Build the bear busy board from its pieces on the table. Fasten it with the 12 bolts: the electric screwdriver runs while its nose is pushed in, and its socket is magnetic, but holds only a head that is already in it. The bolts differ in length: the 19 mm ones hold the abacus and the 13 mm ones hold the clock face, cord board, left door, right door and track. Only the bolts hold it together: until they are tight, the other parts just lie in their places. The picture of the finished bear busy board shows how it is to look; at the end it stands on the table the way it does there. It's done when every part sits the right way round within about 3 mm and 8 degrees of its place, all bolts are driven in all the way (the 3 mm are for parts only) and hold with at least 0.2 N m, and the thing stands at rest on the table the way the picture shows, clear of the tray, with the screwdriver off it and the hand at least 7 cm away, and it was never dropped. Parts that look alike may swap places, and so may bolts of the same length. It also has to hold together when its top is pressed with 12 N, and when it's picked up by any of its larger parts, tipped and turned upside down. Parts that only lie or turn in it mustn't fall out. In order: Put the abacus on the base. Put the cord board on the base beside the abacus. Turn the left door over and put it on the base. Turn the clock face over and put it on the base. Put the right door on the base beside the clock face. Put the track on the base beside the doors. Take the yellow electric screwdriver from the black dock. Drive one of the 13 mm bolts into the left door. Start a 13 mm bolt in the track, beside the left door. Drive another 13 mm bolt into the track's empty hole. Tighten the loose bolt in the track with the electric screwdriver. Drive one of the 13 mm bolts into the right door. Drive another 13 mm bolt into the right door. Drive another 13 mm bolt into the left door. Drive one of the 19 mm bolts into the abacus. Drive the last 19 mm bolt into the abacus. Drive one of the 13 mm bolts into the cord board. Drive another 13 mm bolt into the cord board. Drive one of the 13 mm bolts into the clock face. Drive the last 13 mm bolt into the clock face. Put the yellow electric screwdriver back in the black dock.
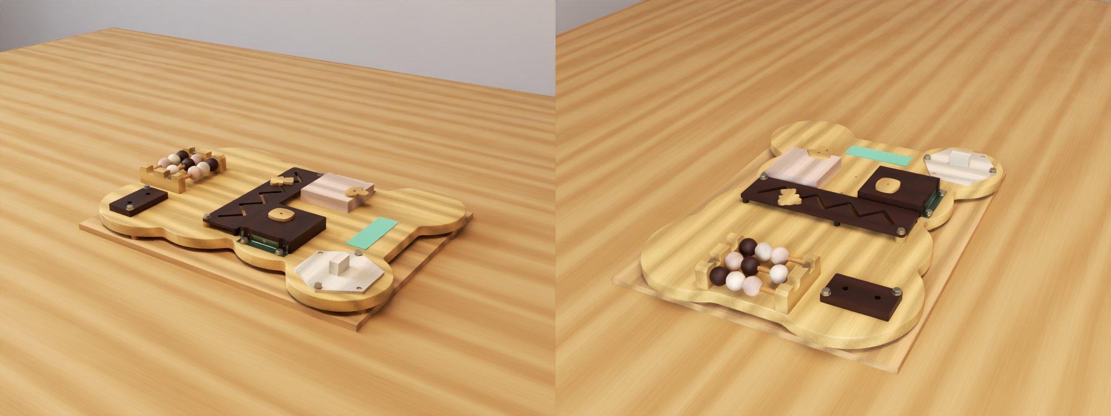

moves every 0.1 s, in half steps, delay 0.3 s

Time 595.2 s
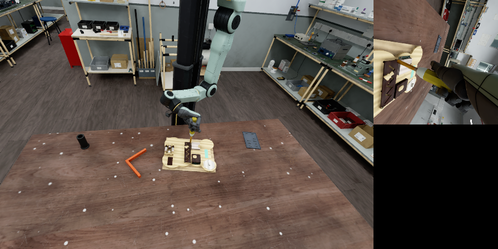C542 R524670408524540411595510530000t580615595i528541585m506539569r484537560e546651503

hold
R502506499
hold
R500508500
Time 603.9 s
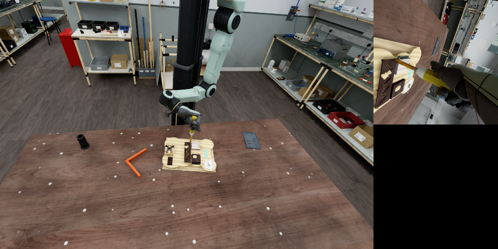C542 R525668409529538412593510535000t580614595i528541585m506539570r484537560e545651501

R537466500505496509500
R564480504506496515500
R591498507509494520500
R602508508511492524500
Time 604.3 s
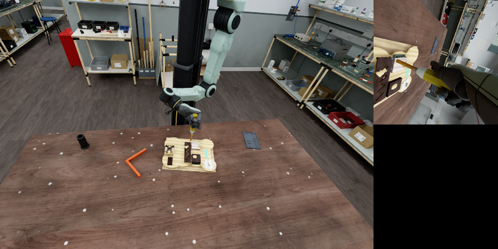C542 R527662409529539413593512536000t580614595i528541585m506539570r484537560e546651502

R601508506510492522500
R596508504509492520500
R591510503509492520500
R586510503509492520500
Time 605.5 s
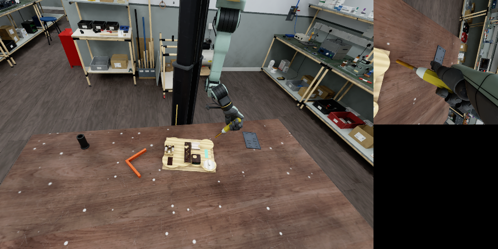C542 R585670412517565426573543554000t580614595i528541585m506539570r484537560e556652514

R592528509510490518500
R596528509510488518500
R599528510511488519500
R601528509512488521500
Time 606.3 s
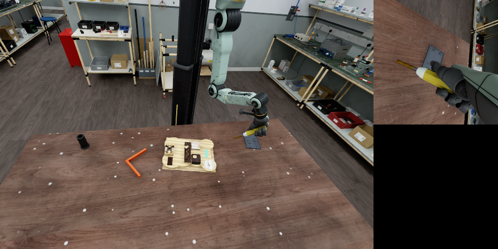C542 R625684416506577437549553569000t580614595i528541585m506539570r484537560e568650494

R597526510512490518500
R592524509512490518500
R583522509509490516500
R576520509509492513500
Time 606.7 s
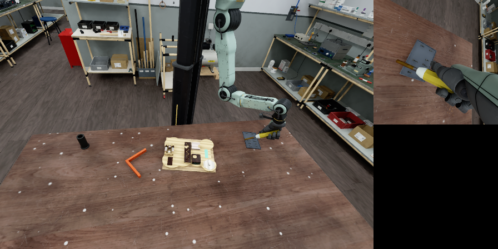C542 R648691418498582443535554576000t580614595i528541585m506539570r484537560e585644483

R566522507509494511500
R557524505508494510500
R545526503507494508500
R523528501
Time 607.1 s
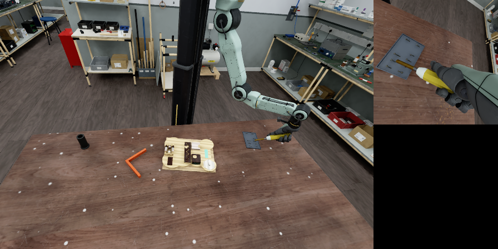C542 R665697420491585448524553581000t580614595i528541585m506539569r484537560e603634475

R503526501
R496514500
hold
hold
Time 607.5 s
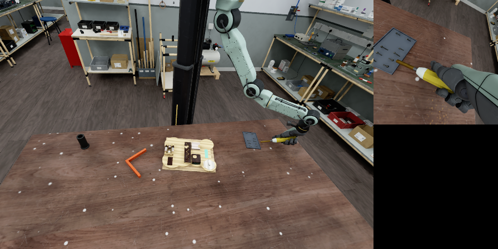C542 R673704420487586450518552584000t580614595i528541585m506539570r484537560e610627472

hold
hold
hold
hold
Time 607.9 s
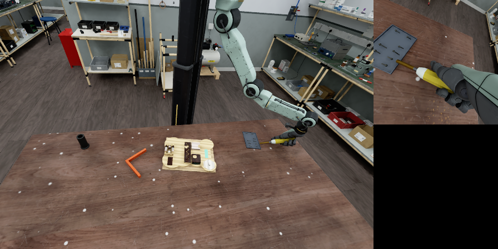C542 R673705420488586450519551584000t580614595i528541585m506539569r484537560e610628472

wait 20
R497500504501498502500
R494504506501496502500
R491506505
R489508504
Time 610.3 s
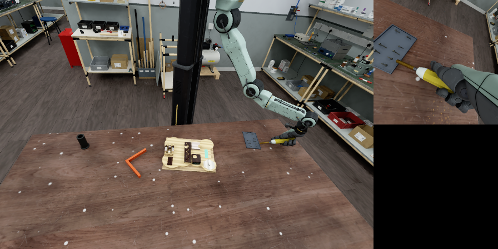C542 R673705420489586450519551584000t580614595i528541585m506539569r484537560e610628472

R489508501
R491506500
R494502501
R494502501
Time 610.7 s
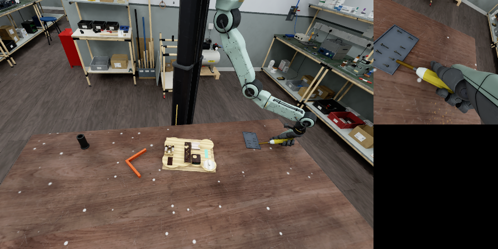C542 R671707421489586450517551584000t580614595i528541585m506539569r484537560e608629473

R496502500
R494500501500500500500
R494500501
R493500499
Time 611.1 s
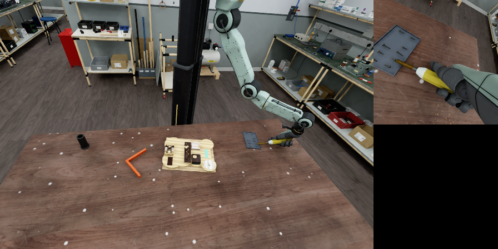C542 R669708421489586450517551584000t580614595i528541585m506539569r484537560e607630473

hold
hold
hold
hold
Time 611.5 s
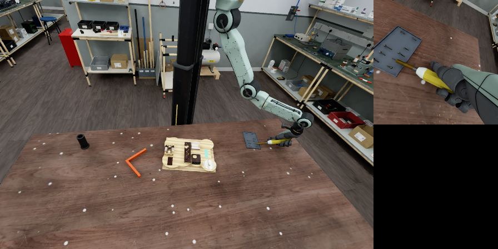C542 R668708421488586450517552584000t580614595i528541585m506539569r484537560e606631474

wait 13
R496498500
R493498499
R491498500
R488498500
R488500502
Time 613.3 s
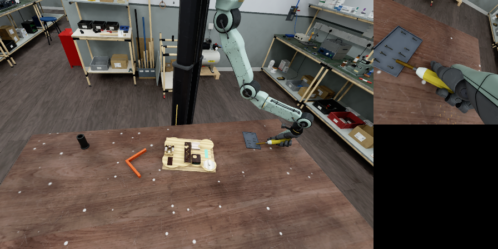C542 R667708421488586450517552584000t580614595i528541585m506539569r484537560e606631474

R488500507
R488498511500496500500
R488498516500492500500
R487500518500490500500
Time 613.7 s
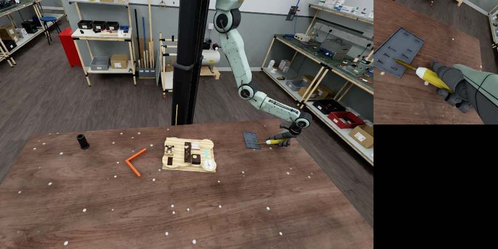C542 R665708422489586450517552584000t580614595i528541585m506539569r484537560e603633475

R487500521500490500500
R488498520500488500500
R487500518500488500500
R486500517500490500500
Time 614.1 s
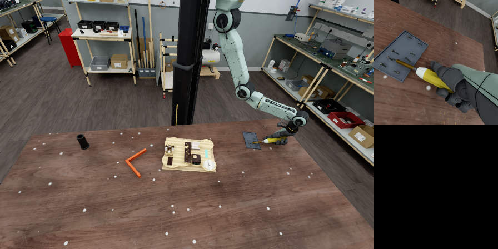C542 R662708425492586449512552585000t580614595i528541585m506539569r484537560e599637479

R486500517500492500500
R487500514502492499500
R489500513502492499500
R491500509500494500500
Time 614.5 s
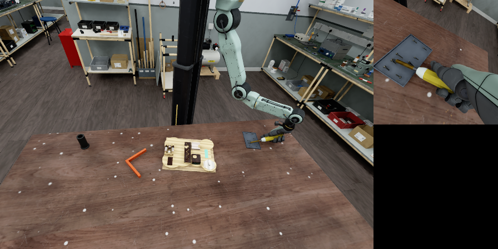C542 R660708429496585448504552585000t580614595i528541585m506539569r484537560e596640483

R491500509500494500500
R494500510500494500500
R496500509
R496500505502498499500
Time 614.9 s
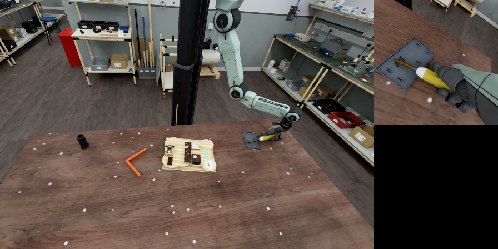C542 R657708432499586448499552586000t580614595i528541585m506539569r484537560e593642485

hold
R497498499
hold
hold
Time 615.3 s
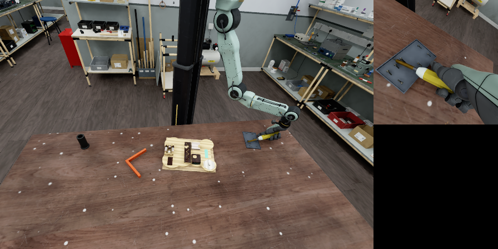C542 R657708433500586448497552586000t580614595i528541585m506539569r484537560e592642486

hold
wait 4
R498500496500502500500
R499500489500508500500
R499500485499510498500
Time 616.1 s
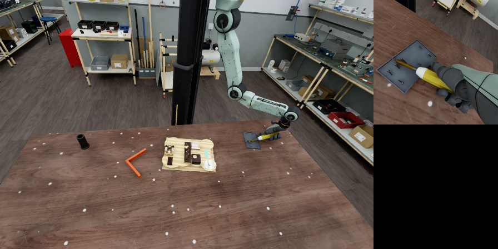C542 R656708433500586449497551586000t580614595i528541585m506539569r484537560e592642486

R499498485501510497500
R497498486502510499500
R496498484500510500500
R498498488499508498500
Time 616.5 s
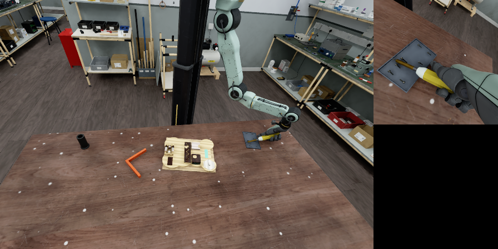C542 R656708430497586448503552586000t580614595i528541585m506539569r484537560e593641484

R498496496
R498494501
R498496501
R497496499
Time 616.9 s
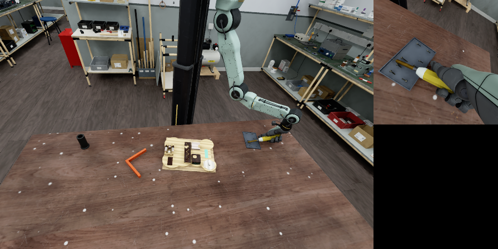C542 R656708428494586449508552585000t580614595i528541585m506539569r484537560e593641483

hold
R500498500
R500500500
R500502500
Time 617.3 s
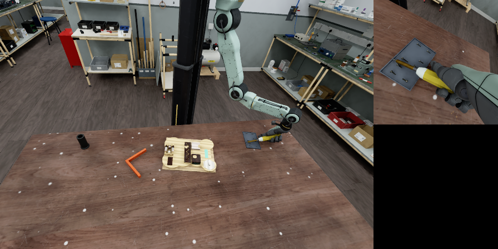C542 R655707428494585448508552585000t580614595i528541585m506539569r484537560e593641483

R503500501
R505496502
R507492501
R510488501
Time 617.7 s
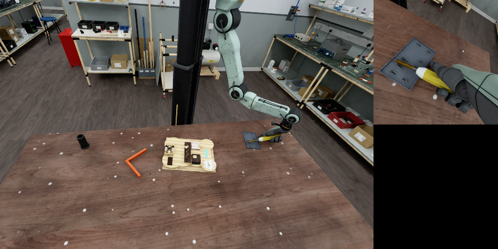C542 R656708428494585448508552585000t580614595i528541585m506539569r484537560e593641483

R512486500
R513488499
R513490499
R511494499
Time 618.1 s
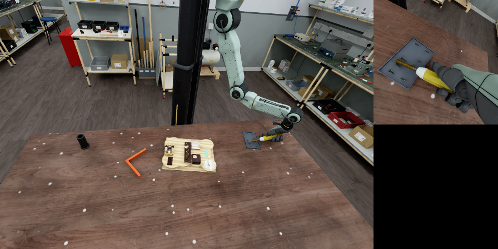C542 R658706428494585448508552585000t580614595i528541585m506539569r484537560e595640482

hold
R501498502
hold
hold
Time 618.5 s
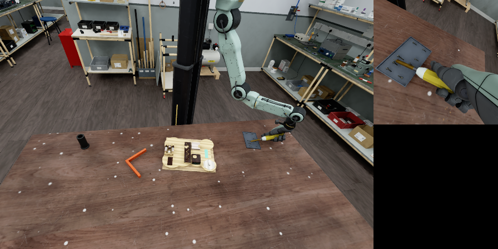C542 R660705428494585448508552585000t580614595i528541585m506539569r484537560e596639481

hold
hold
hold
hold
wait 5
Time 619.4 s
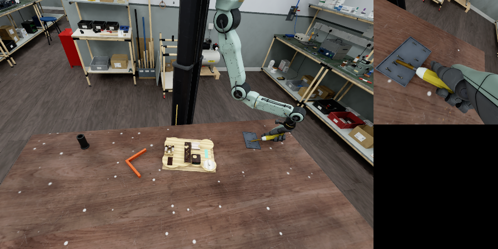C542 R660705428495585448508552585000t580614595i528541585m506539569r484537560e596639481

hold
hold
hold
hold
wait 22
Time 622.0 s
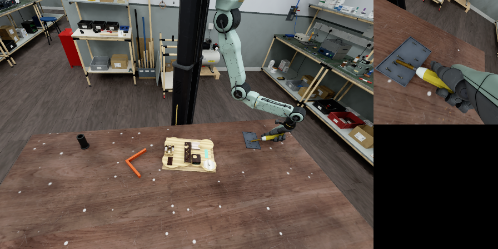C542 R660705428495585448508552585000t580614595i528541585m506539569r484537560e596639481

hold
hold
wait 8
R498490501
R498474501
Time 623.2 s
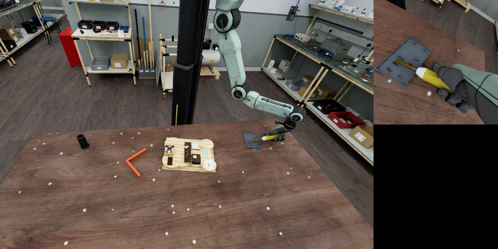C542 R660705428495585448508552585000t580614595i528541585m506539569r484537560e596639481

R485464494499504498500
R458462482496508493500
R434464472495512487500
R422462465494514485500
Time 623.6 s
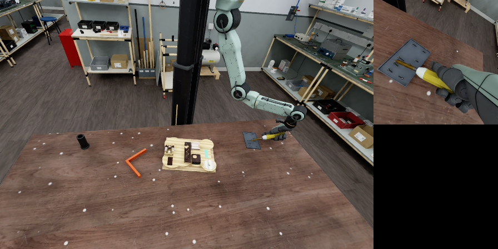C542 R659700427495585448510552585000t580614595i528541585m506539569r484537560e595640482

R415462462491516484500
R414464463491516484500
R414462463491516484500
R413460461491516484500
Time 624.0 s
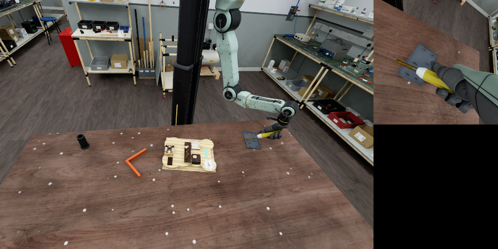C542 R642691420500583444525555580000t580614595i528541585m506539569r484537560e581646486

R413462461492516486500
R415464462492516486500
R417464461491516484500
R418464458491518484500
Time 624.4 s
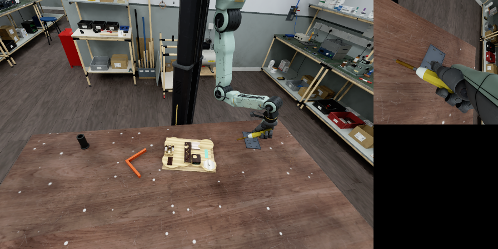C542 R623683411504579439541555573000t580614595i528541585m506539569r484537560e569649490

R418464458492518486500
R417462461492516486500
R415460462491516484500
R415462462491516484500
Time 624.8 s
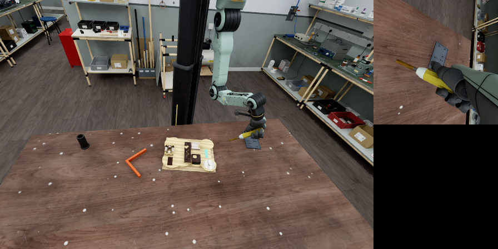C542 R604674402506574433558552563000t580614595i528541585m506539569r484537560e562650492

R415462462491516484500
R415462462491518484500
R415464462491518484500
R415468462491516484500
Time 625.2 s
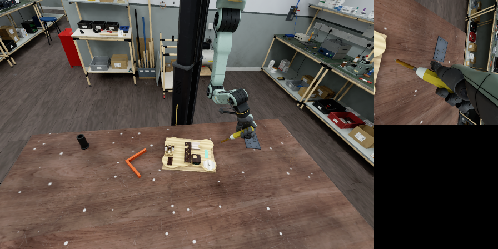C542 R585666393508568427571547552000t580614595i528541585m506539569r484537560e557650492

R414476463489518483500
R411484467488520482500
R411492471487520480500
R410498474484522479500
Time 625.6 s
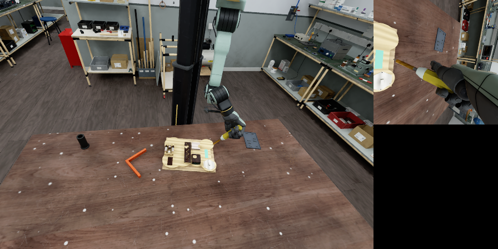C542 R566659385507562421583540538000t580614595i528541585m506539569r484537560e552650489

R411500476484522479500
R411500476484522479500
R412500473484522479500
R414500472484522479500
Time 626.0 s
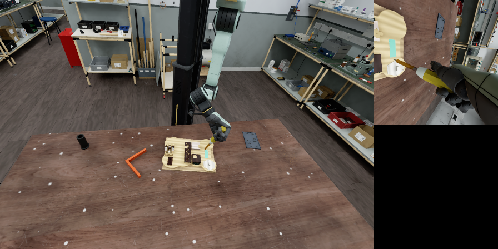C542 R545657378504551414594528521000t580614595i528541585m507539569r484537560e547650490

R427504476486518483500
R450516484490512490500
R475528491494508494500
R492534498
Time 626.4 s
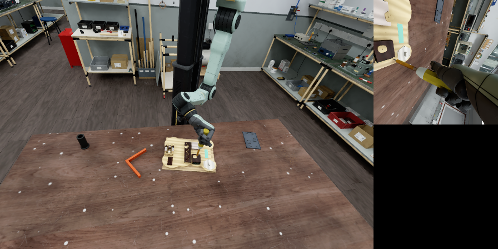C542 R526657372498540408599513503000t580614595i528541585m507539569r484537560e543649490

R501526502
R501512502
R501502502
hold
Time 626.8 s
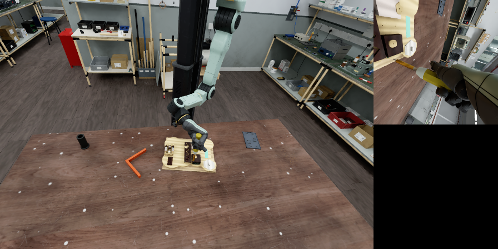C542 R523664371496537407599510500000t580614595i528541585m507539569r484537560e543649491

hold
hold
hold
hold
R500498500502500499500
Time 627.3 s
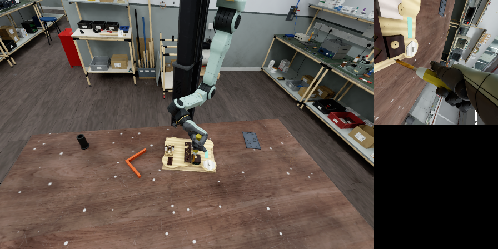C542 R523664371496538407599511500000t580614595i528541585m507539569r484537560e543649492

hold
hold
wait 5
R500508500
R502516499
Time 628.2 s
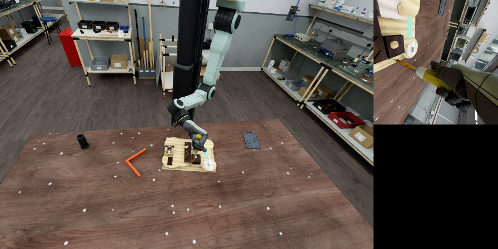C542 R523664371496538407599510500000t580614595i528541585m507539569r484537560e543649491

R502514499
R500508500
R500504500
R500502500
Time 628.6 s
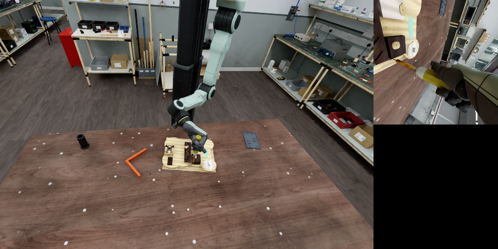C542 R523667370496538407599510500000t580614595i528541585m507539569r484537560e543649491

hold
R498502501
R496500502
R497500504
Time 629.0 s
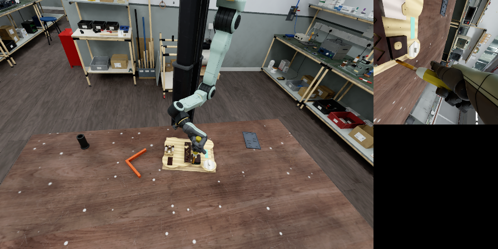C542 R523667370496538408599510500000t580614595i528541585m507539569r484537560e543649491

R497500504
hold
hold
R502502499
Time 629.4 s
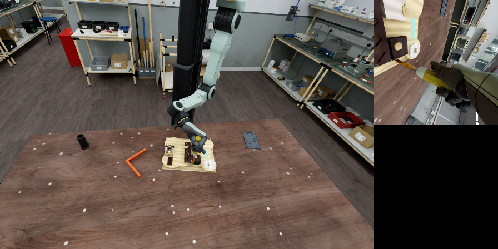C542 R522667371496538408599510500000t580615595i528541585m507539569r484537560e543649492

hold
R503504501
hold
hold
R502502499
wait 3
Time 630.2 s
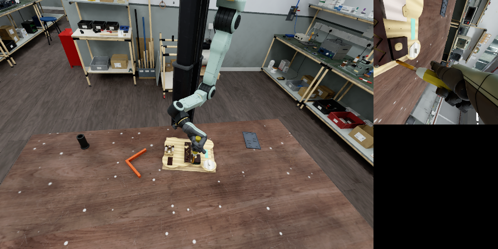C542 R523668371496538408599511500000t580614595i528541585m506539569r484537560e543649491

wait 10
R499502498
R497502499
hold
R500502500
R502502499
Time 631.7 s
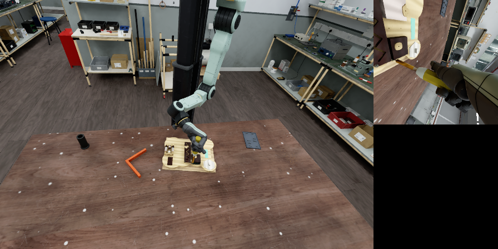C542 R522668370496539408599510500000t580615595i528541585m506539569r484537560e543649491

R504502500
R504502500
R504502498
R505502497i500500497
hold
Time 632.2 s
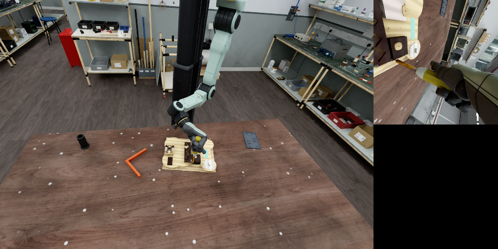C542 R523668370496539408599510500000t580614595i528541585m506539569r484537560e543649491

R500502500
R496500502
R496498505499502498500
R496498505
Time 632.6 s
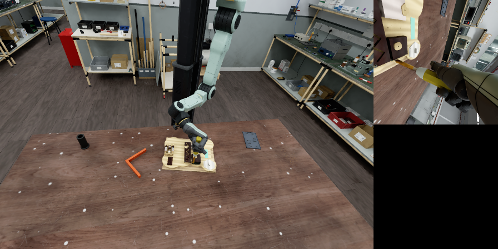C542 R523668370496538408599511500000t580614595i528541585m506539569r484537560e543649491

hold
hold
hold
hold
